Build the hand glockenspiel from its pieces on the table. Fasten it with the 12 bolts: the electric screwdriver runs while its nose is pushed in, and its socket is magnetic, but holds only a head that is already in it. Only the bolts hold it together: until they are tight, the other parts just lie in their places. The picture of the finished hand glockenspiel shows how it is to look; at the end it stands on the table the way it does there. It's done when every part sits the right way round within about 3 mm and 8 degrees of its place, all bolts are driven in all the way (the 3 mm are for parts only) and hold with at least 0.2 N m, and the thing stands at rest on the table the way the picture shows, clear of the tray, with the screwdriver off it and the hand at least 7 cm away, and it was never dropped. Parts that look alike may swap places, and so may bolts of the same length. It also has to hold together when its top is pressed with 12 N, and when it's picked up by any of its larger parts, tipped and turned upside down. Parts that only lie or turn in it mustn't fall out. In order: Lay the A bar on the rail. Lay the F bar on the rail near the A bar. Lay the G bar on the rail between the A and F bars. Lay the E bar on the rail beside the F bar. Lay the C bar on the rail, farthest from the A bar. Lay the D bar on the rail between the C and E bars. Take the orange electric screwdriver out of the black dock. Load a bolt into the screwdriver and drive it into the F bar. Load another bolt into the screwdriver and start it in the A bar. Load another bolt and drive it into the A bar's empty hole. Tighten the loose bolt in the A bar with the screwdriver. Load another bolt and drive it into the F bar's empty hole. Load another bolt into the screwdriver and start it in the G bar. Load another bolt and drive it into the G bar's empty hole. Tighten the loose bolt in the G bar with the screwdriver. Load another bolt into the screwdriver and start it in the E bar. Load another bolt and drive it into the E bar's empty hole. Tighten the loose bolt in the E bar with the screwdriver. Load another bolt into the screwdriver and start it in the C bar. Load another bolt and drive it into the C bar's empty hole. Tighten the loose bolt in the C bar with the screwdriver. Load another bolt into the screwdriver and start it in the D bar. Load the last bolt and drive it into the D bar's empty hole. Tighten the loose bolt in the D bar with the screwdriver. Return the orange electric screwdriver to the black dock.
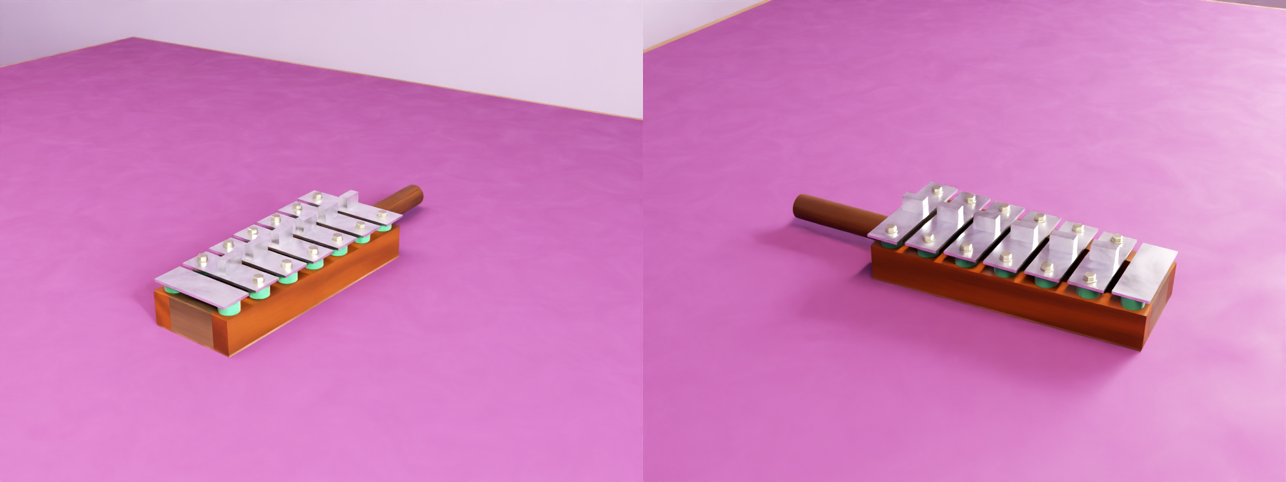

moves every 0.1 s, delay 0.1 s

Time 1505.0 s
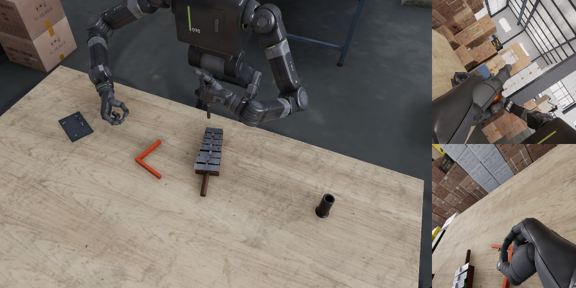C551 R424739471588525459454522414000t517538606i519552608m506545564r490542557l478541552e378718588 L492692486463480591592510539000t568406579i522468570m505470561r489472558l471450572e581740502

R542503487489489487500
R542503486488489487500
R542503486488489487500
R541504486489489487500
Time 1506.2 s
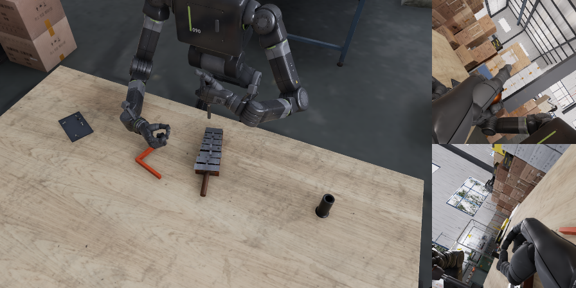C551 R463740458597476493492499400000t518538606i520551608m506545564r490542557l478541552e419749564 L493692486463480591592510539000t568406579i522468570m505470561r489472558l471450572e581740502

hold
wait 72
L499498501
L496497500499501500500
L490495498499502500500
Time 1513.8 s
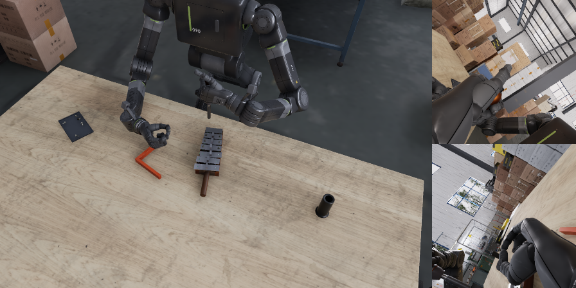C551 R463740458597476493492499400000t518538606i520551608m506545564r490542557l478541552e419749564 L493692486463480591592510539000t568406579i522468570m505470561r489472558l471450572e581740501

L480495495499504500500
L470496492499505499500
L461497487498506499500
L457497484498507500500
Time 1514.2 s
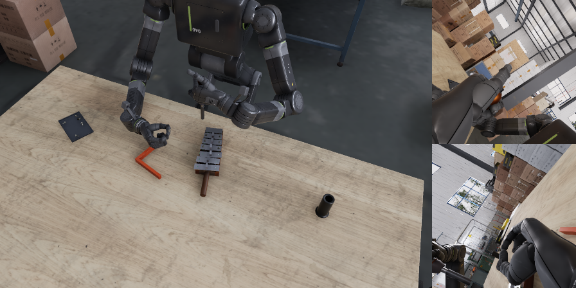C551 R463740458597476493492499400000t518538606i520551608m506545564r490542557l478541552e419749564 L484691483469481593594510533000t568406579i522468570m505470561r489472558l471450572e570738493

L454498484498508500500
R500499501 L456500486498508499500
L463502489498506499500
L472503491498504500500
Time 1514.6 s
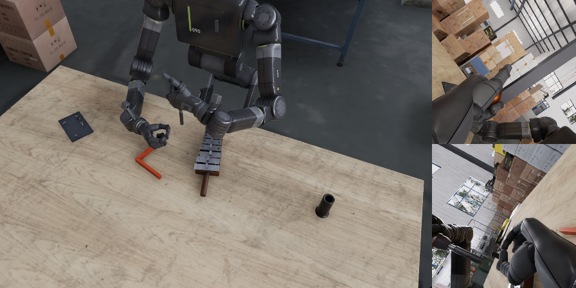C551 R463740458597476493492499400000t518538606i520551608m506545564r490542557l478541552e419749564 L466691476480483596597510522000t568406579i522468570m505470561r489472558l471450572e550733484

L483505496498503500500
L491505499
L497504500
L500503500
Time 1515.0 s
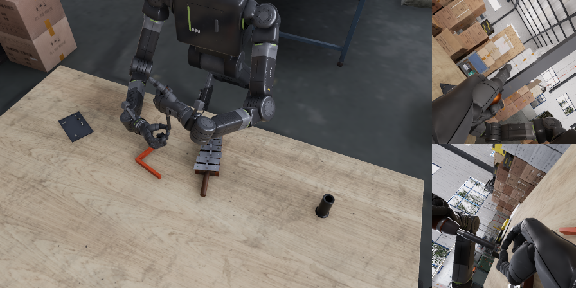C551 R463740458597476493492499400000t518538606i520551608m506545564r490542557l478541552e419749564 L460693474484484597598511518000t568406579i522468570m505470561r489472558l471450572e544732482

hold
hold
hold
Rt501504498
hold
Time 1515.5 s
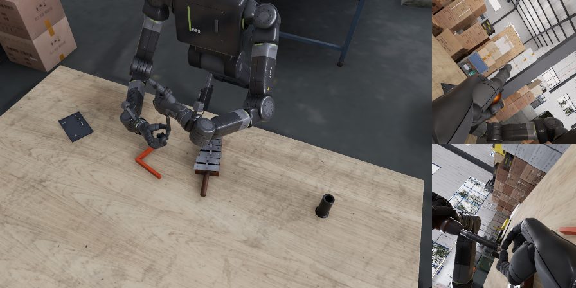C551 R463740458597476493492499400000t518538606i520551608m506545564r490542557l478541552e419749564 L460694474483484597598510519000t568406579i522468570m505470561r489472558l471450572e545732483

hold
hold
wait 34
R501498500500499499500
R502497498
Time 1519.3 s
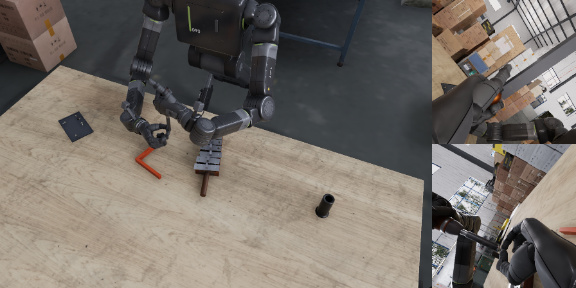C551 R463740458597475493492499400000t518538606i520551608m506545564r490542557l478541552e420749564 L460694474483484597598510519000t568406579i522468570m505470561r489472558l471450572e545732483

R501497498499499499500
hold
R500498501
hold
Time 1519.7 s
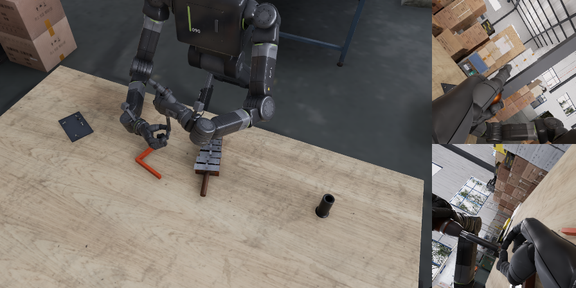C551 R463740457596474494494499400000t518538606i520551608m506545564r490542557l478541552e420749562 L460694474483484597598510519000t568406579i522468570m505470561r489472558l471450572e545732483

R501498501500504500500
R501497502500507500500
R501497502500509499500
R500498503500508499500
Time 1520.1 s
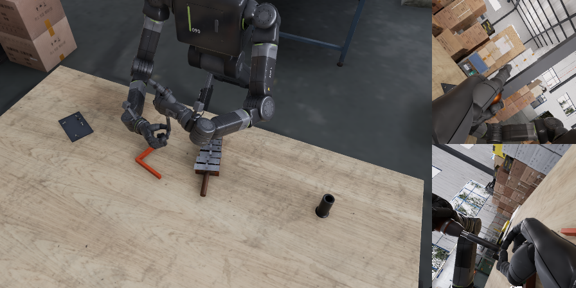C551 R463739457596474486486499401000t518538606i520551608m506545564r490542557l478541552e422750566 L460694474483484597598510519000t568406579i522468570m505470561r489472558l471450572e545732483

R501500502500501500500
R500499500500492501500
R499499499500485501500
R499499499500483500500
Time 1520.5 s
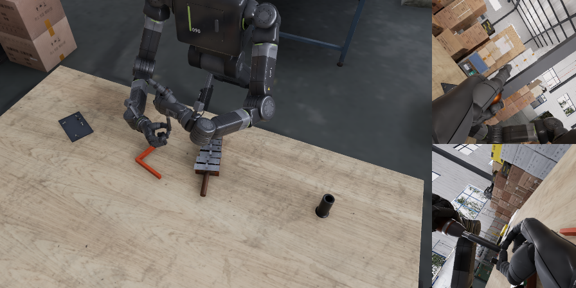C551 R464739458596474491490499401000t518538606i520551608m506545564r490542557l478541552e420749563 L460694474483484597598510519000t568406579i522468570m505470561r489472558l471450572e545732483

R499499499500486500500
R500498500500492501500
R501498501500501501500
R501498502500509500500
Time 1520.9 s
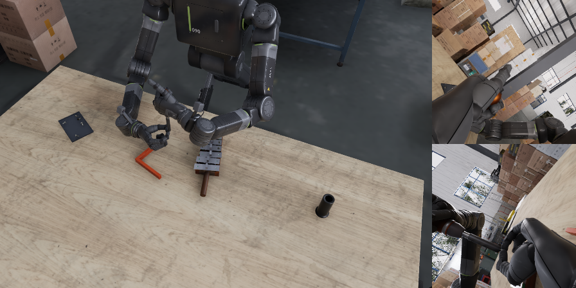C551 R463739458597475506506499400000t518538606i520551608m506545564r490542557l478541552e418746557 L460694474483484597598511518000t568406579i522468570m505470561r489472558l471450572e545732483

R501499503500513499500 L501499502
R500499503500512499500 L501499502500500500500
R500499501500505500500
R500498500500498500500
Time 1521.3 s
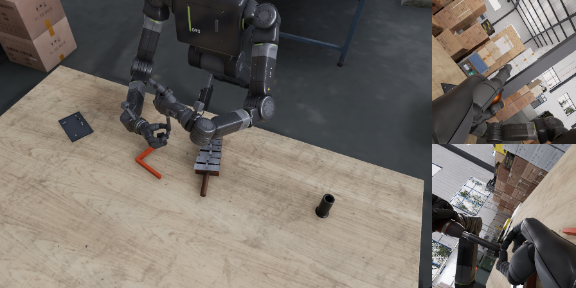C551 R463739458596474491491499400000t518538606i520551608m506545564r490542557l478541552e421750564 L460694474483484597598511518000t568406579i522468570m505470561r489472558l471450572e545732483

R500499499e495495493
R501500500
R500502501
R500504501
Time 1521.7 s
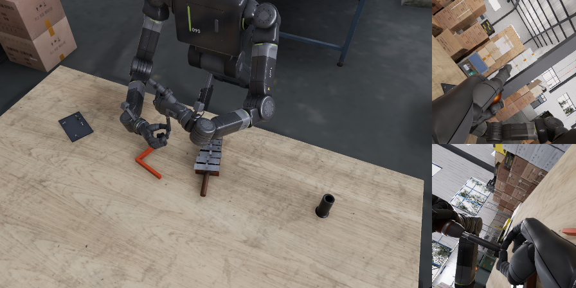C551 R464739457596474494493499400000t518538606i520551608m506545564r490542557l478541552e420748563 L460694474483484597598511519000t568406579i522468570m505470561r489472558l471450572e545732483

R500504501
R500504501
R500503501 L500498501
R501503501500501500500t500505498
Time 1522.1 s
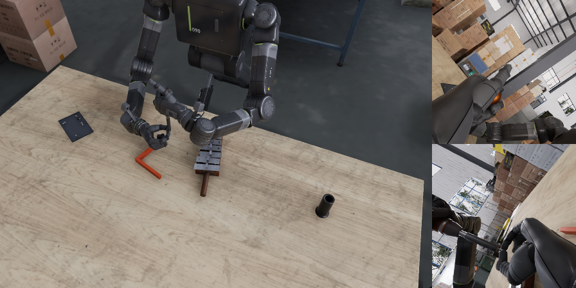C551 R464741457596474494493499400000t518538606i520551608m506545564r490542557l478541552e421749562 L460694474483484597598511518000t568406579i522468570m505470561r489472558l471450572e544732483

R500501500i501496497
Ri500497498
R500499501
hold
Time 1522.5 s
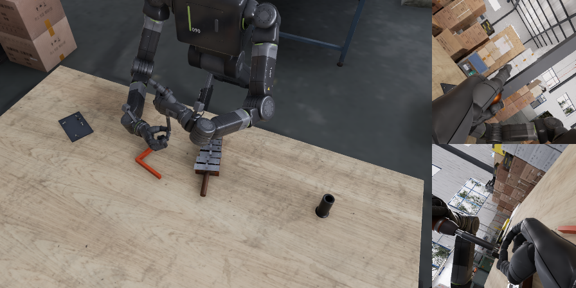C551 R463742457596474493492499400000t518539606i520550607m506545564r490542557l478541552e421749563 L460694474483484597598511518000t568406579i522468570m505470561r489472558l471450572e545732483

hold
hold
hold
hold
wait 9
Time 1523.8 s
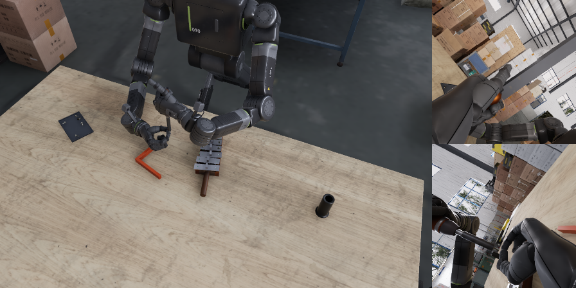C551 R463742457596474493492499400000t518539606i519550607m506545564r490542557l478541552e421749563 L460694474483483597598511519000t568406579i522468570m505470561r489472558l471450572e545732483

hold
hold
hold
hold
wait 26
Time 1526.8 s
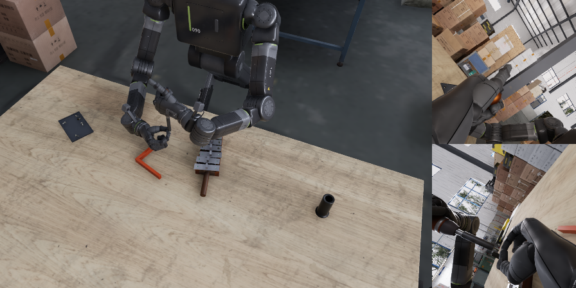C551 R464742457596474493492499400000t518539606i519550607m506545564r490542557l478541552e421749563 L460694474483483597598511519000t568406579i522468570m505470561r489472558l471450572e545732483

hold
hold
hold
hold
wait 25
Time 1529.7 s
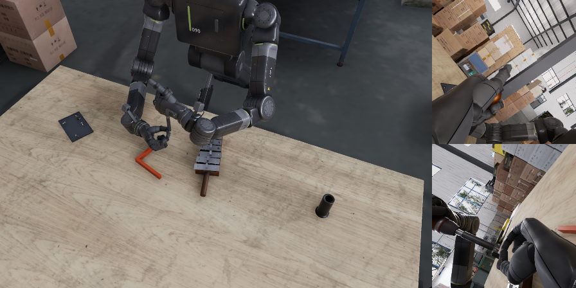C551 R463742457596474493492499400000t518539606i519550607m506545564r490542557l478541552e421749563 L460694474483483597598511519000t568406579i522468570m505470561r489472558l471450572e545732483

hold
hold
hold
hold
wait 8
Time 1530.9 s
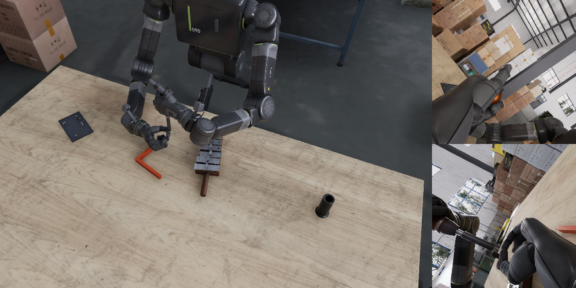C551 R464742457596474493492499400000t518539606i519550607m506545564r490542557l478541552e421749563 L460694474483483597598511519000t568406579i522468570m505470561r489472558l471450572e545732483

hold
hold
hold
hold
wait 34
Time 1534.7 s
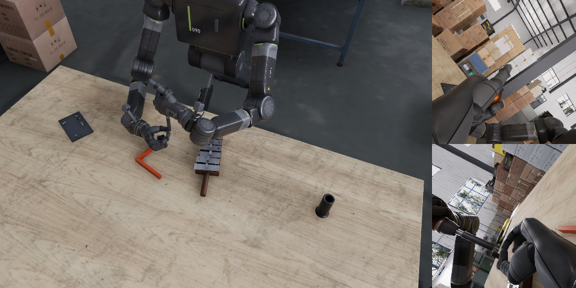C551 R464742457596474493492499400000t518539606i519550607m506545564r490542557l478541552e421749563 L460694474483483597598511519000t568406579i522468570m505470561r489472558l471450572e545732483

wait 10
R499499501 L501498501
R497501501 L503497501
R494503502500500501500 L508498500500498500500
R492505503500500502500 L516501497500494500500
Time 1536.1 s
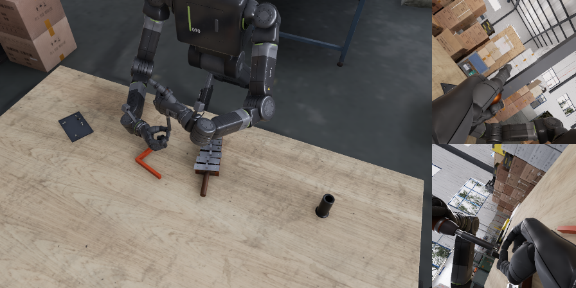C551 R463743457596474493492500400000t518539606i519550607m506545564r490542557l478541552e421749563 L461694474483483597598511519000t568406579i522468570m505470561r489472558l471450572e546732483

R494505505501501505500 L525506493500491500500
R500505507502502510500 L532513491500488500500
R507504510503502514500 L536522489501485500500
R512502512504502516500 L535532490501484501500e541517527
